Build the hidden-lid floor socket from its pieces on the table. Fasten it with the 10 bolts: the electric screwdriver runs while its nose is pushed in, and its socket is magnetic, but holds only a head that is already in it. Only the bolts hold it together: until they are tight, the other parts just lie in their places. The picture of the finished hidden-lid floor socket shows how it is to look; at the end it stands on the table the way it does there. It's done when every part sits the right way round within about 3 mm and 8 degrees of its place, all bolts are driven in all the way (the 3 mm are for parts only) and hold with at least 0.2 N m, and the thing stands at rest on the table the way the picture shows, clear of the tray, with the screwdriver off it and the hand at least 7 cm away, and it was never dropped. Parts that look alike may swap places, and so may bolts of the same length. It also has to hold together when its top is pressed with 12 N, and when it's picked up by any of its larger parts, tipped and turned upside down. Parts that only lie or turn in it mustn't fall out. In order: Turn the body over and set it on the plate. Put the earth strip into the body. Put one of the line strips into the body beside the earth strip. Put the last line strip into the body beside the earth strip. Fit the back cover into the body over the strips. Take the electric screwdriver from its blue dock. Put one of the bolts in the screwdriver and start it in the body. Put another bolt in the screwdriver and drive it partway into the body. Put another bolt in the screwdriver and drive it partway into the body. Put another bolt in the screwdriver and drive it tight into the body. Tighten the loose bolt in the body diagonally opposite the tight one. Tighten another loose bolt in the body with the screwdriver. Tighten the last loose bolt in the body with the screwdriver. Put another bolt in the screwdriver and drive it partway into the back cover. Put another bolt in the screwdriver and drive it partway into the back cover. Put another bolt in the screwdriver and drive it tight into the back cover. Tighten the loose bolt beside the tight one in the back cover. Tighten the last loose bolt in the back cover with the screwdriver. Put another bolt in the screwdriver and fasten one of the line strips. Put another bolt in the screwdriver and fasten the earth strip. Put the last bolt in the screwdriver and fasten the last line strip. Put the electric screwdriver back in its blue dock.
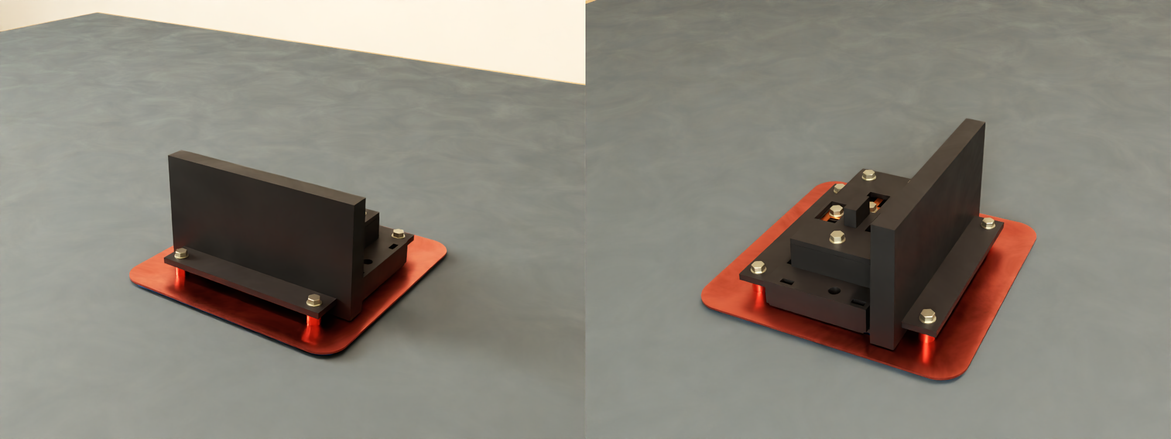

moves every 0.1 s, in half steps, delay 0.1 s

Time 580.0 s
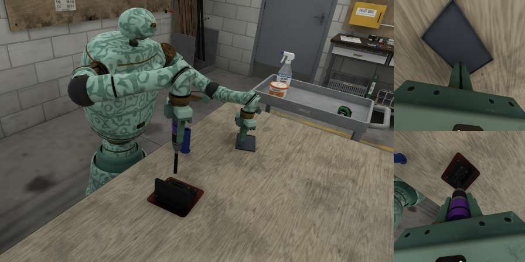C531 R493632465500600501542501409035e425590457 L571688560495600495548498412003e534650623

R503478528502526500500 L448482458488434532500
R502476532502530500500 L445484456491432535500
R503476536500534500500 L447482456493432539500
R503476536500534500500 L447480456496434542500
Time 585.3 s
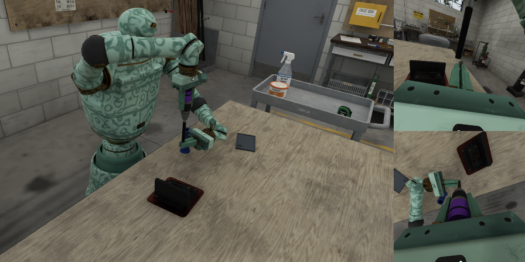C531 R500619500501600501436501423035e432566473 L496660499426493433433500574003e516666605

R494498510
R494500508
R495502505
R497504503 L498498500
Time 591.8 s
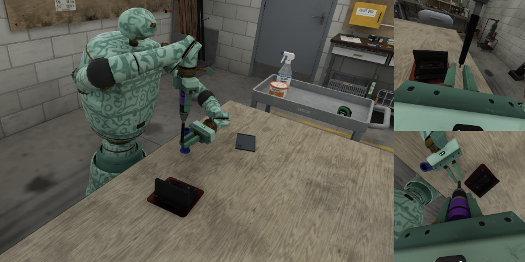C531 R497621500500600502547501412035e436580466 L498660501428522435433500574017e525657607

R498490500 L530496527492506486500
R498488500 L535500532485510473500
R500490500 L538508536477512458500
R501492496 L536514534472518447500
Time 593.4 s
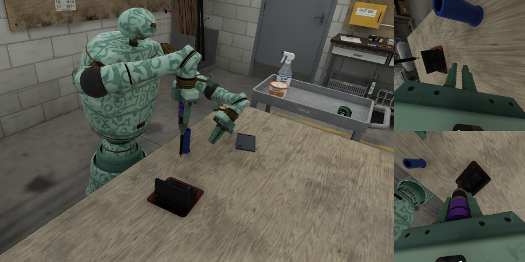C531 R497626484500600502547501412035e432585462 L532674528450572453566567533013e533650619

R499520465 L538516536483556451500e502498501
R499518465 L538514536486558452500
R499518465 L538516534486560454500
R500518467 L538514534487562458500
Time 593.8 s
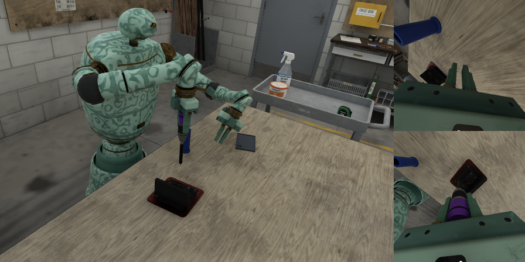C531 R497630478500600502547502412035e430590460 L540677533459582461590543497013e534649619

R499520471 L537514532490562459500
R499520471 L539514531494564460500
R499520473 L538516534496566462500
R500520477 L538516534497566464500e497506497
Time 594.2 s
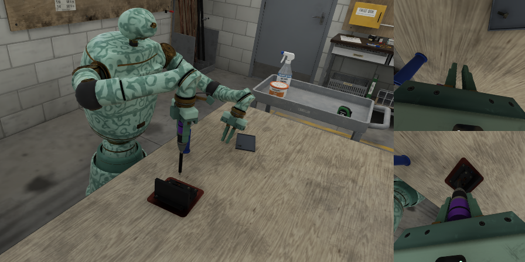C531 R497636470500600502547501412035e429594458 L550680540471592473583510446013e535648619

R499520480 L540516535498568468500
R498518486 L540514533500568469500
R498516490 L540512533503570470500
R499512494 L540514533507572471500
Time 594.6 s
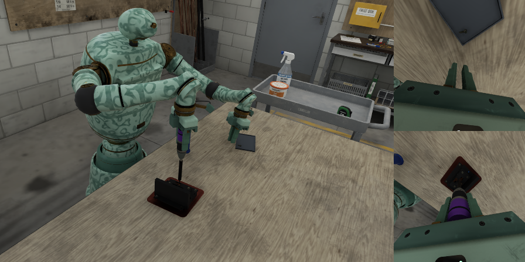C531 R498640466500600502547501412035e429597457 L557683546482597483552495415013e534649619

R499508496 L537514532508570475500
R499508496 L531512531509562479500e493510498
R498506499 L525510526508552483500
L517506516506534490500
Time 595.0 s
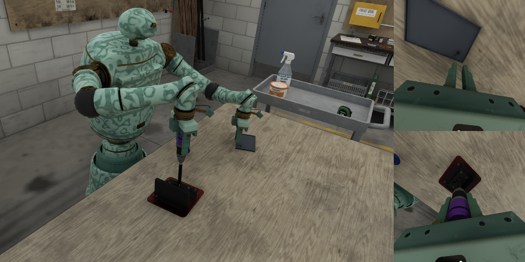C531 R498644464500600502547501412035e428599457 L565686554495600496497496400013e534650619

R500498502 L509502510505518495500
R500498502 L505500505503510495500
R498498500 L503500503501506498500
R498498500 L500500502500504498500
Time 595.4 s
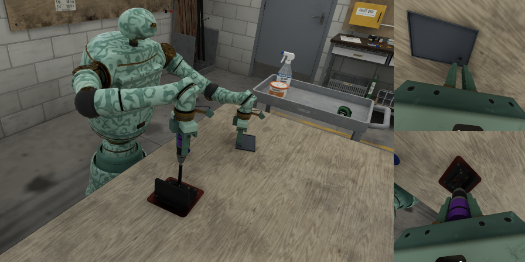C531 R498644464500600502547501412035e428600457 L567687556499600499482499402013e533651619

L500498502
L500498502500500500500
hold
hold
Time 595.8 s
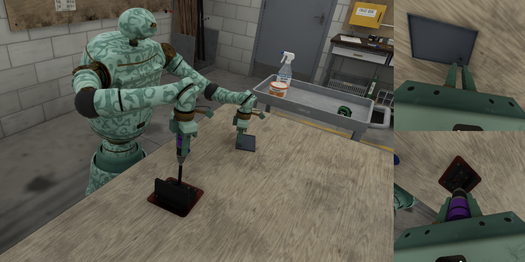C531 R498644464500600502547501412035e428600457 L567687556499600499481499402013e533651619

hold
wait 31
R498498500
R498500500
R498502500
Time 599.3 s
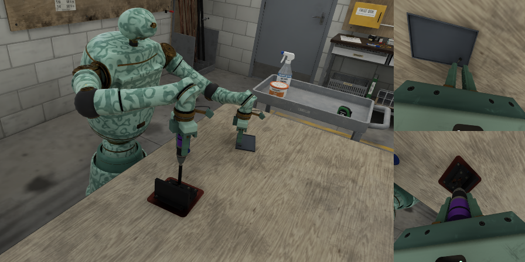C531 R498645464500600502547501412035e428600457 L567687556499600499481499402013e533651619

R499504502
R497506503
R499506502
R498504500
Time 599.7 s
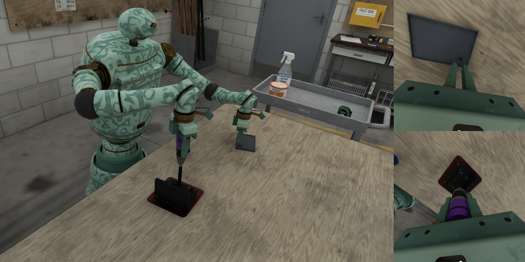C531 R497646464500600502547501412035e428601456 L567687556499600499481499402013e533651619

hold
R498498500
hold
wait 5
R499500502
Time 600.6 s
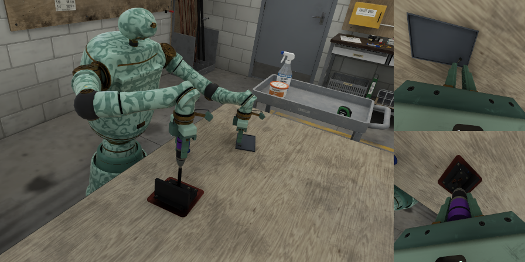C531 R497647464500600502547501412035e428602456 L567687556499600499481499402013e533651619

R500506502
R500510502
R499512502
R499514502
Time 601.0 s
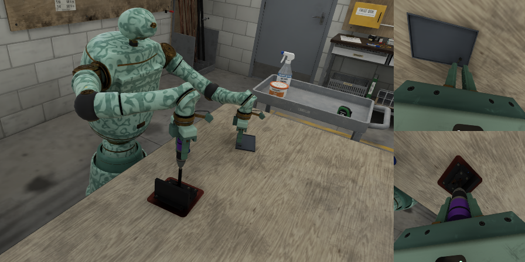C531 R498649464500600501547501412035e428602456 L567687556499600499481499402013e533651619

hold
hold
R498510500
hold
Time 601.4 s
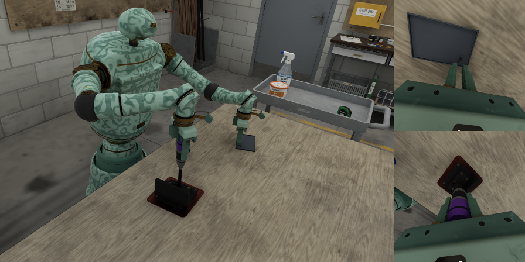C531 R498650465500600501547501412035e428603456 L567687556499600499481499402013e533651619

R498510500
hold
R498512500
hold
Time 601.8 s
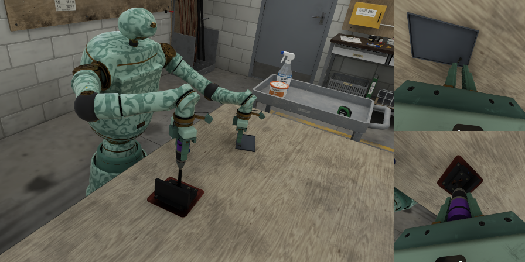C531 R498650465500600501547501412035e428603456 L567687556499600499481499402013e533651619

hold
hold
R498512500
hold
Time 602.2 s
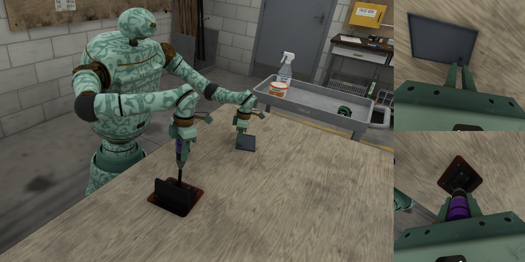C531 R498650465501600501547501412035e428603456 L567687556499600499481499402013e533651619

hold
hold
R498512500
hold
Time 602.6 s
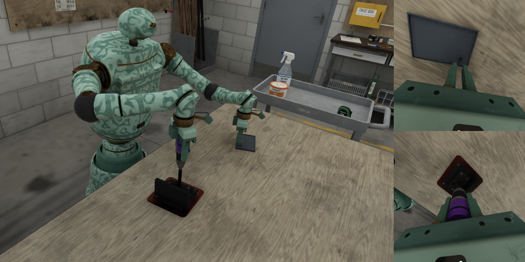C531 R498650465501600501547501412035e428603456 L567687556499600499481499402013e533651619

hold
R500512498
hold
R498512500
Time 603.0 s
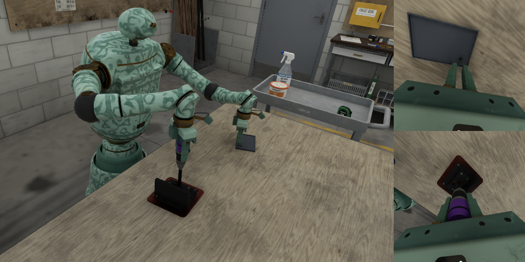C531 R498651465501600501547501412035e428604456 L567687556499600499481499402013e533651619

R498512500
hold
hold
R498512500
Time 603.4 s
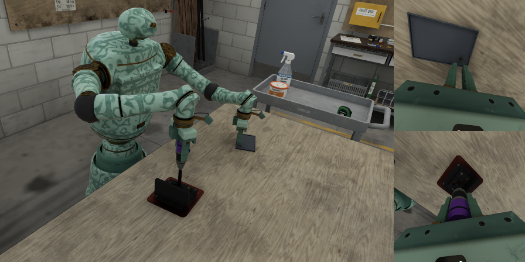C531 R498651465501600501547501412035e428604456 L567687556499600499481499402013e533651619

R498514500
hold
hold
hold
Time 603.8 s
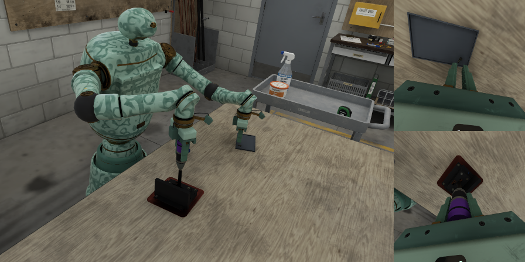C531 R498651465501600501547501412035e428604456 L567687556499600499481499402013e533651619

hold
hold
hold
hold
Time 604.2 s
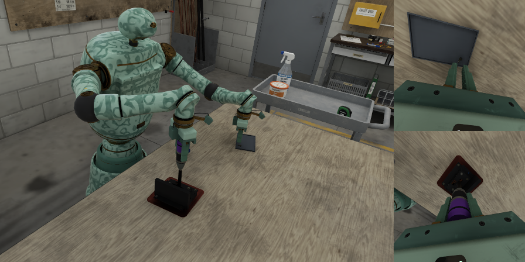C531 R498651465501600501547501412035e428604456 L567687556499600499481499402013e533651619

hold
hold
hold
hold
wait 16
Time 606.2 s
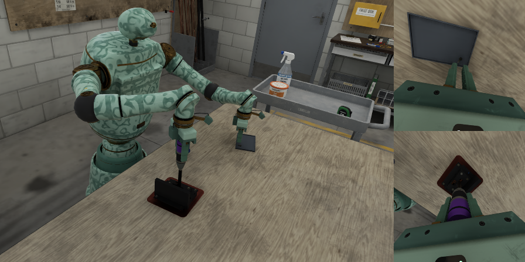C531 R498651465501600501547501412035e428604456 L567687556499600499481499402013e533651619

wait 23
R498510500500500500505 L500502500
R498506499 L504506499500502500500
R498502499 L508510498
R498494500 L512516497500504500500
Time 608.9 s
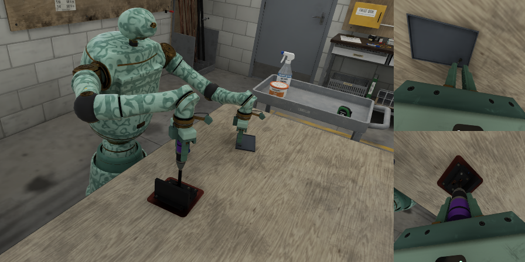C531 R497651465501600501547501412035e428604456 L567688556499600499480499402013e533651618

R498488500 L512518497
R500478500 L508516498
R500458502 L502514500
R499440502 L499512502
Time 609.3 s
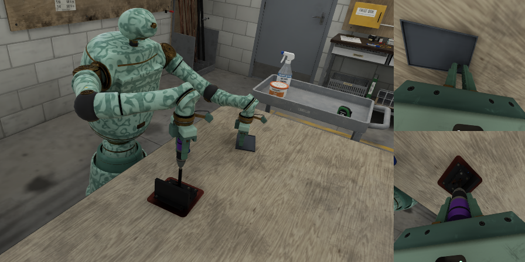C531 R498647464500600502547501412035e428602456 L570692555499600500479500402013e532652617

R500436500 L499510502
R500442500 L500506500
R500456502 L498504500500502500500
R499478502
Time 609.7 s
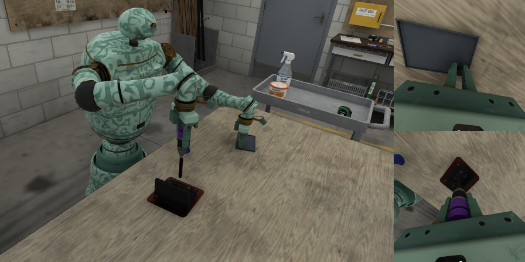C531 R498636464501600501547501412035e429595458 L570694555499600500479499402013e531653616

hold
L500500500
L500500500500500500496
hold
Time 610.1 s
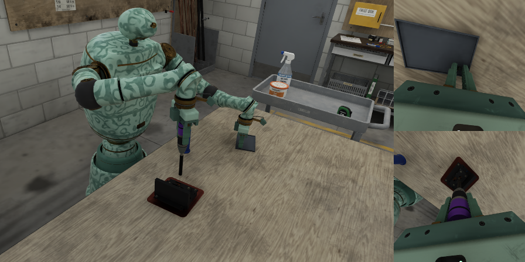C531 R498634465501600501547501412035e429594458 L570694555499600500478499402013e531653616

L499498502500500500497
hold
hold
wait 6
L500494500
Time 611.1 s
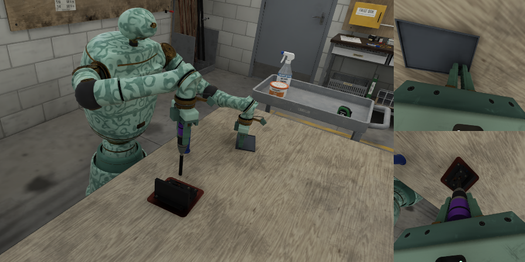C531 R498634465501600501547501412035e429594458 L570694556499600500478500402008e531653617

L502488501
L507486504
L515488509
L519494510
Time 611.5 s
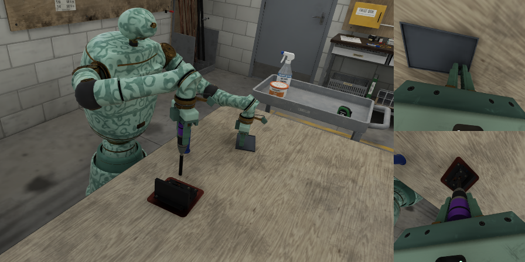C531 R498634465501600501547501412035e429594458 L571692556499600500478499402008e532652616

L519500510
L512508507
L505510505
L502510501
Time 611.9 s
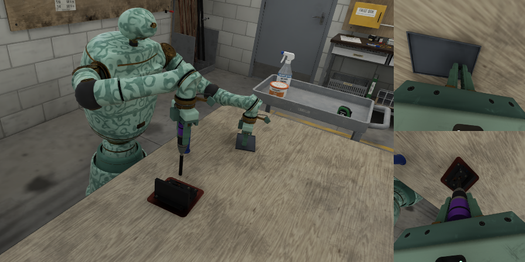C531 R498634465501600501547501412035e429594458 L574693558499600500478500402008e532651616

L500506500
hold
L498500500
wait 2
R500496500
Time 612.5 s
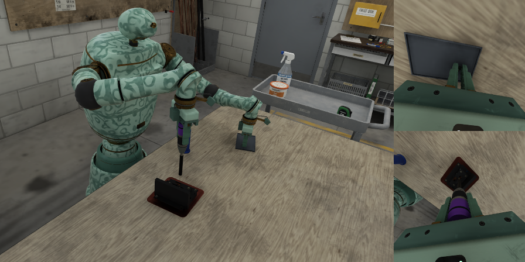C531 R498634465501600501547501412035e429594458 L575694558499600500478500402008e532651616

L499500502500500500505
hold
hold
L500498500
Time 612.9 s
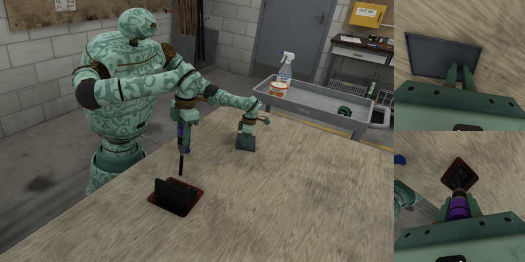C531 R498634464500600501547501412035e429594458 L574694558499600500478500402013e532652616

hold
L500494500
L498488500
L495482503
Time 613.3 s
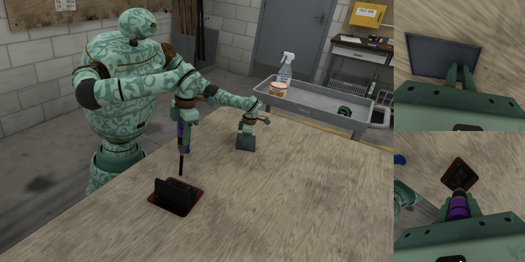C531 R498634464500600501547501412035e429594458 L575694558499600500478500402013e532651616

L491478504
L486478503e500504506
L484480502
L486486503
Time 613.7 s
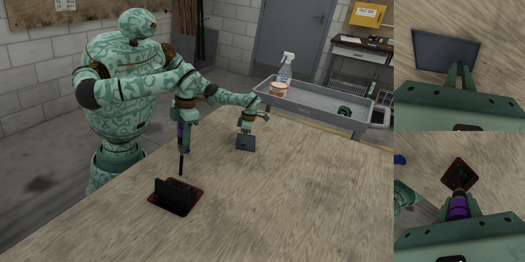C531 R498634464500600501547501412035e429594458 L573690558499600500478499402013e533651617

L493490504
L494494501
L496496501
L496496501
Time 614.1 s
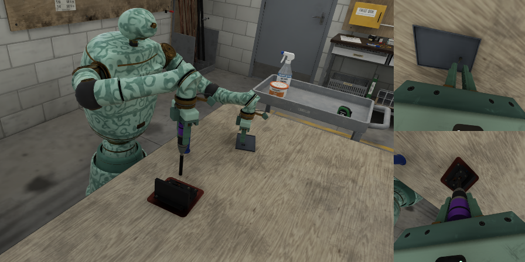C531 R498634464501600501547501412035e429594458 L571688558499600500478500402013e533651618

hold
hold
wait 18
L499498502500500498496
L499502502500498498500
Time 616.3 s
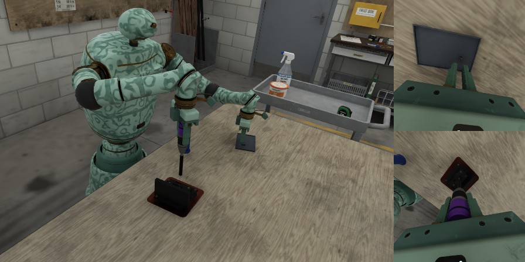C531 R498634464500600501547501412035e429594458 L571688558499600500478500402013e533651619

L500508502
L500514502498496500500
L498518500498496500500
L498518500500496500500
